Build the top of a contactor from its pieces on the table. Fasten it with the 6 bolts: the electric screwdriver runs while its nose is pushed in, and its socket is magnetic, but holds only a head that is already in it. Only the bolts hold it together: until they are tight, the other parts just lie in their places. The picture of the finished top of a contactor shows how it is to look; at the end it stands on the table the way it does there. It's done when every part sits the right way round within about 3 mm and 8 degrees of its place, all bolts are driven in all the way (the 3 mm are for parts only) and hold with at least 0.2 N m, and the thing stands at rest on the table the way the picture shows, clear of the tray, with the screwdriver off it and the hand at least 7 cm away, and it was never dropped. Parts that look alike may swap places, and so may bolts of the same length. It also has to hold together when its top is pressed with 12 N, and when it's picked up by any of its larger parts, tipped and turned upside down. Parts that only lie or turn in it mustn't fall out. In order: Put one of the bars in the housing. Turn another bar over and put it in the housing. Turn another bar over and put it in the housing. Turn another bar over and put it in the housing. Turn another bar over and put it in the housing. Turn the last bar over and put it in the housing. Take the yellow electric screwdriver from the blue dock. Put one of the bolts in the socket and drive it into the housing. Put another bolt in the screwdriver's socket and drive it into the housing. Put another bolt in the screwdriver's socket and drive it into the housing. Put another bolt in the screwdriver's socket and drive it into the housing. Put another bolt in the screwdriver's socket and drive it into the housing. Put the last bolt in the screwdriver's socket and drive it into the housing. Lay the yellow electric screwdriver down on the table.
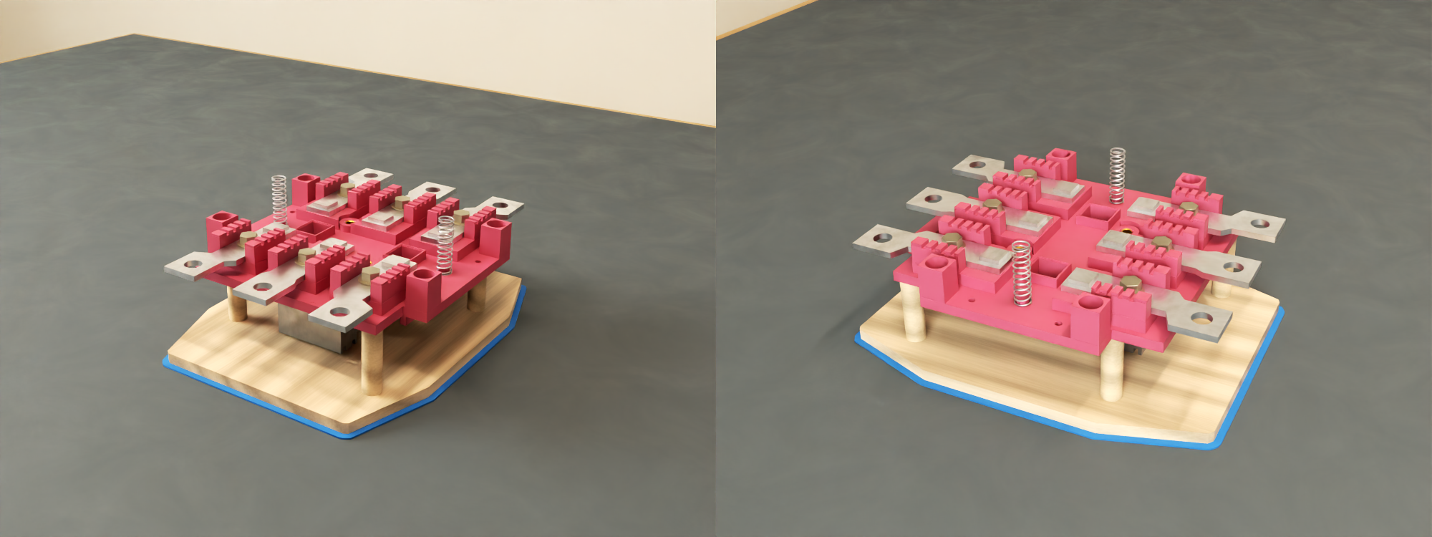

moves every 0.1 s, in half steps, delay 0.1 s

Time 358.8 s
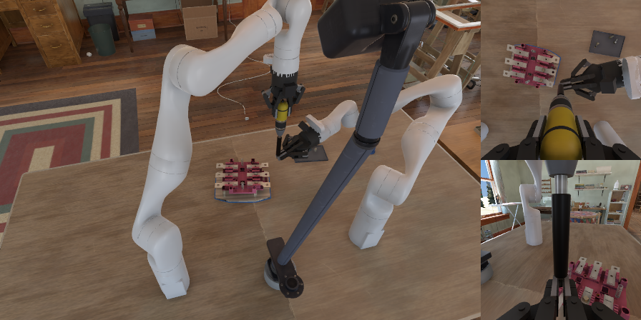C546 R538708455415522452451501587005e675656477 L535658454501600500597499525035e477590400

hold
hold
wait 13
R500500500500500500514
R500500500500500500512
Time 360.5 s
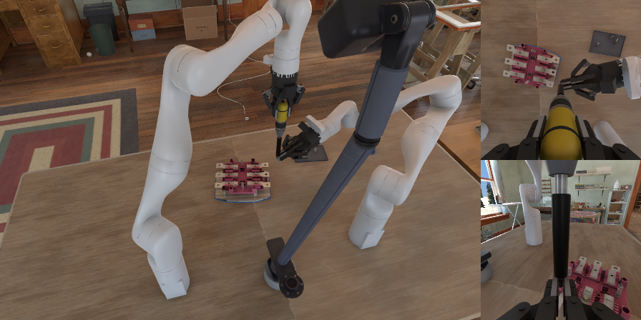C546 R537708455415522452451501587005e675657477 L535658454501600500597499525035e477590401

hold
hold
hold
hold
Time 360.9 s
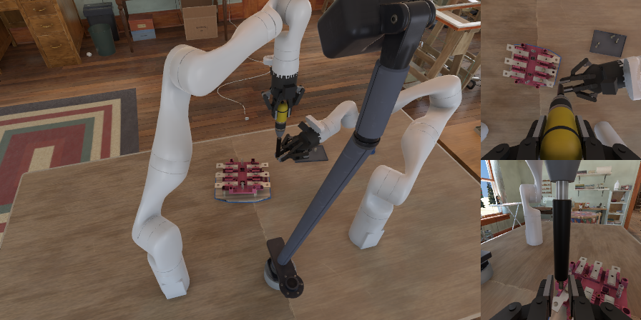C546 R537708455415522451450501587018e674657477 L535659455501600500597499525035e477590401

R505502503 L500486500
R516500511e506492493 L500474500
R532504525505500497493 L495468505
R547508540514498493500 L485468513
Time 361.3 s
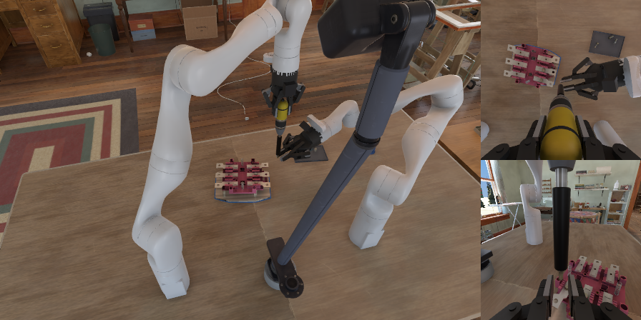C546 R540708457415522452451501587018e675656476 L535656455501600500597499525035e478590401

R556516554526494485500 L470494526
R562526568540490474500 L453534537
R562532576548488467500 L444564544
R561532580550484465500 L439570547
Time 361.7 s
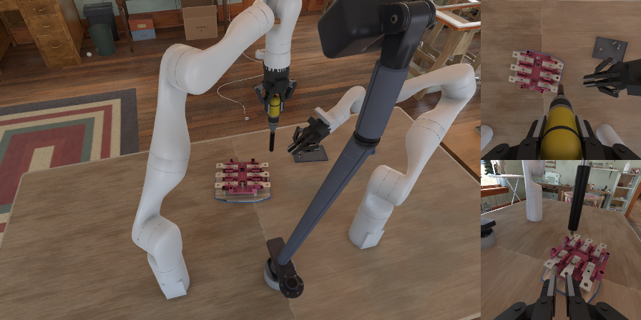C546 R550711467420539454447491585011e675643470 L529657459501600500597499525035e475590402

R561532582548480463500 L446566542502500500500
R561534582548478463500 L459566532502500502500
R560534584547476463500 L476562519
R560534584545476460500 L487554512
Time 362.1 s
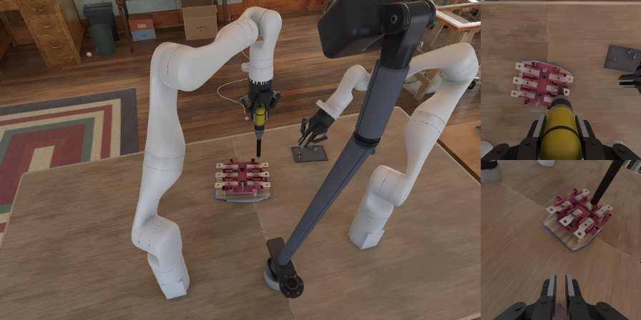C546 R565719486442574466432477569011e665624467 L518674468501600500597499524035e470590405

R558532584541474457500 L493546505
R560530584539472457500 L498538502
R562528586538470457500 L500524502
R562528586536470454500 L500508500
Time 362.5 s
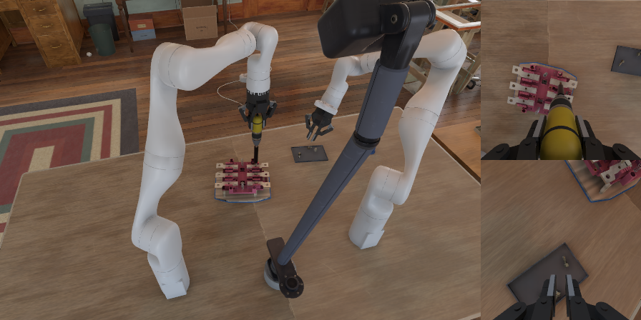C546 R577726503471594482414482549011e651613467 L517683470500600500597500524035e470591406

R554532576531474457500
R541538558523480466500
R525542536515486479500
R509538516
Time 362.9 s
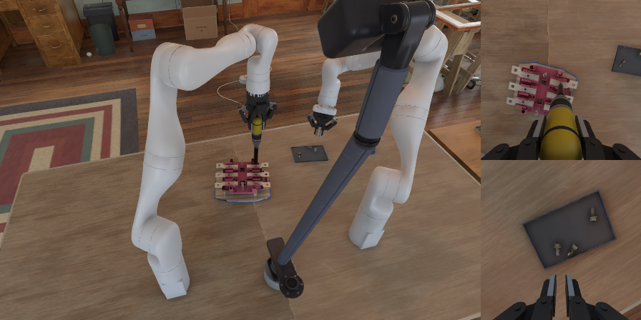C546 R588733517497600497405498531011e637610470 L517684469500600500597500525035e470591407

R501528504
R500512500502500498500
hold
R500500500
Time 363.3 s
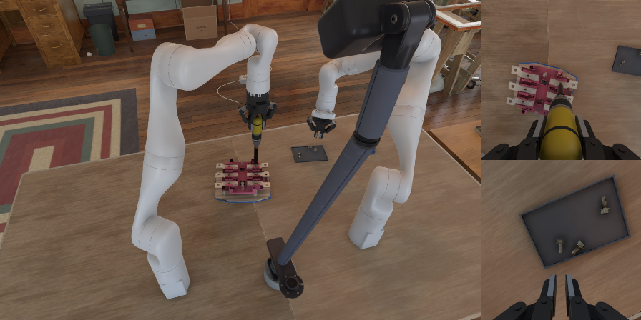C546 R588738518500600499404500530011e634612473 L517684469500600500597500525035e470591407

hold
hold
hold
hold
hold
hold
hold
L500498500
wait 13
R499504494 L500500502
R497510487500498500500 L499502504
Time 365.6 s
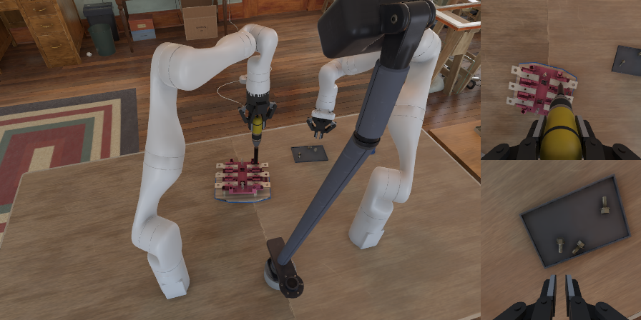C546 R588738518500600500404500530011e634611473 L517684469500600500597500525035e470591407

R494520478
R491528474 L500502502
R493532474500498500500 L500502502
R495526485 L500504500
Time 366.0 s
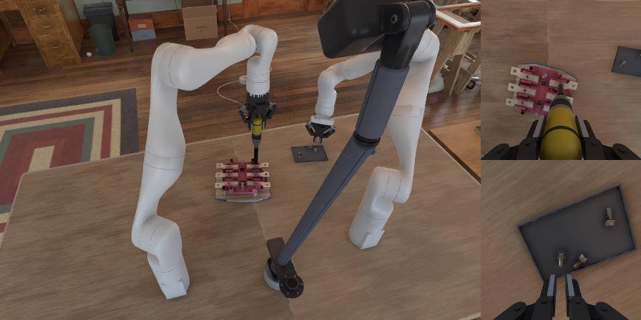C546 R587742513500600500404500529011e633611474 L517685470500600500597500525035e470591407

R498522491
R499520494 L498506498
R498516498 L498508498
R498512500 L498512500
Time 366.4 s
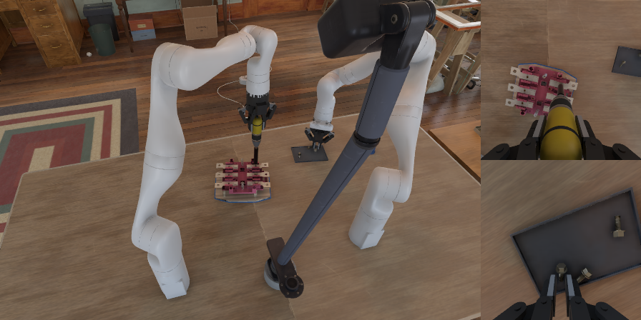C546 R586747511500600500404500528011e632613475 L517685470500600501597499525035e470591407

R498508498 L500512500
R500506498
hold
hold
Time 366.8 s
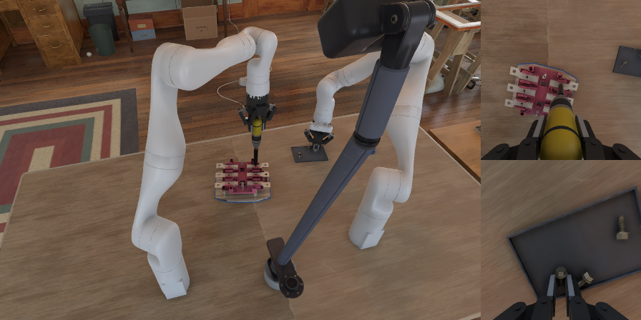C546 R586749511500600500404500528011e631614476 L516687470500600500597500525035e470591407

L500494500
R498500500500500500495
R498500500500500500495
R500500500500500500494
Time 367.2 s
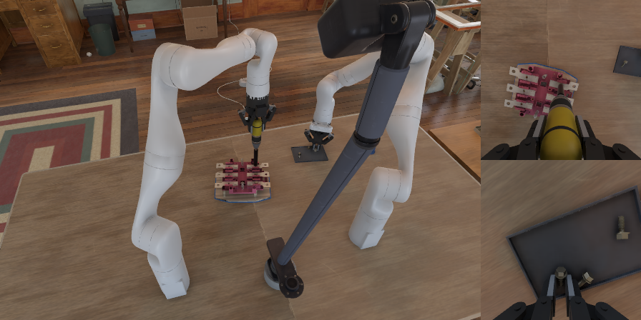C546 R586749511500600500404500528011e631614476 L516687470500600500597500525035e470591407

hold
hold
R500500500
hold
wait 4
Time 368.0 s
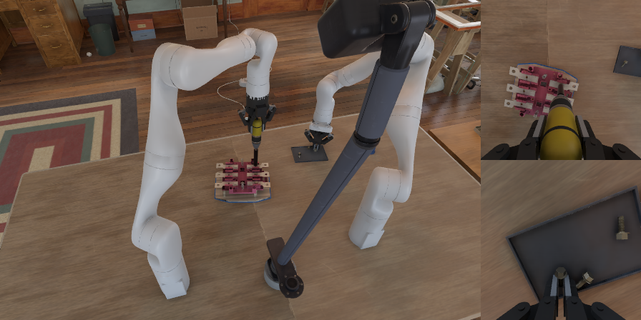C546 R586749511500600500404500528005e631614476 L516687470500600500597500525035e470591407

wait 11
L500502500
L500508500
L500512500
L500512498
L500518500
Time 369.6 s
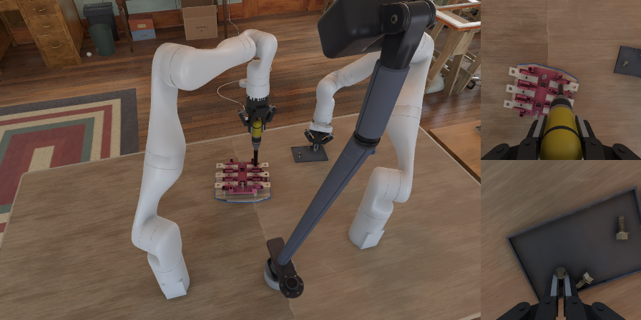C546 R586749511500600500404500528005e631614476 L517688470500600501597500525035e470591408

L500516500
L500516500
L498518498
L498518498
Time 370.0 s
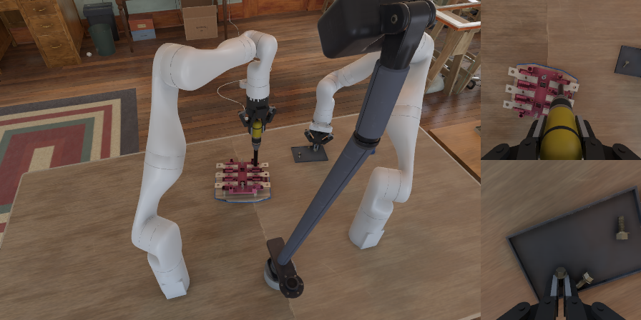C546 R586749511500600500404500528005e631614476 L517689470500600500597500525035e470592408

L500520498
L500520500
hold
L500520500
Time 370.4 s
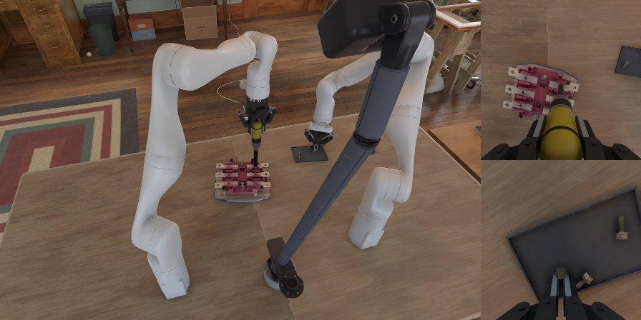C546 R586749511500600500404500528005e631614476 L517689470500600501597500525035e470592408

hold
L500520498
L498520498
hold
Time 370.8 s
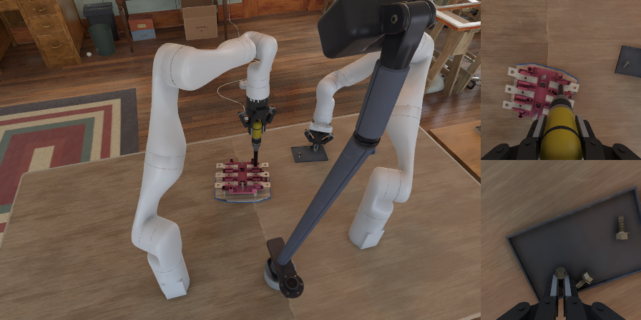C546 R586749511500600500404500528005e631614476 L517690470500600501597500525035e470592408

L500520500
L500522500
hold
hold
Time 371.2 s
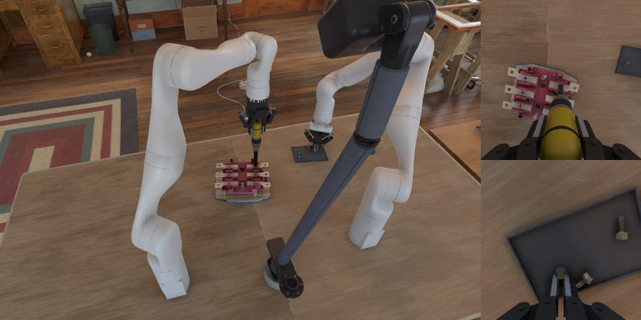C546 R586749511500600500404500528005e631614476 L517690470500600500597500525035e470592408

hold
L500522498
hold
hold
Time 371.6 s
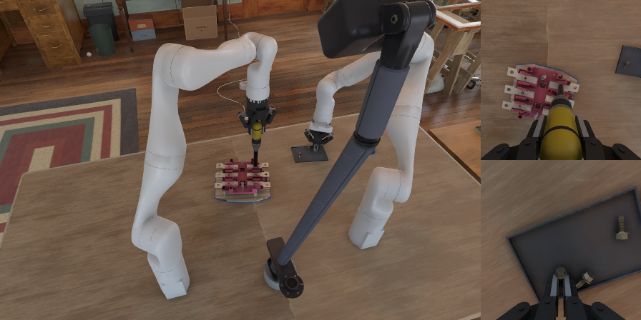C546 R586749511500600500404500528005e631614476 L517690470500600500597500525035e470592408

hold
L498522498
L498522498
hold
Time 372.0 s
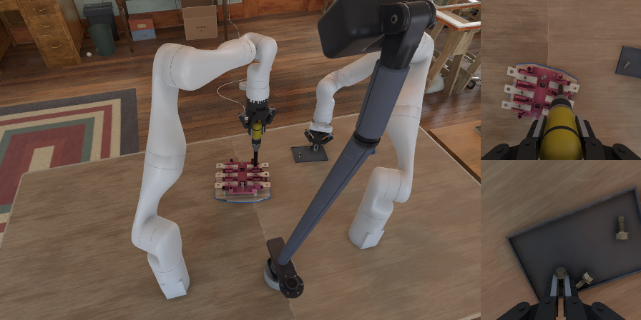C546 R586749511500600500404500528005e631614476 L516690470500600501597500525035e470592408

hold
hold
hold
hold
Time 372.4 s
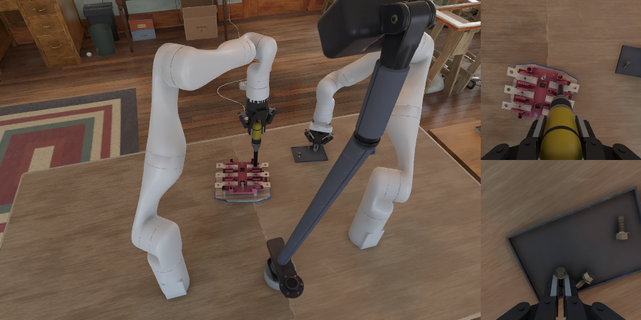C546 R586749511500600500404500528005e631614476 L517690470500600500597500525035e470592408

Le513500495
hold
hold
hold
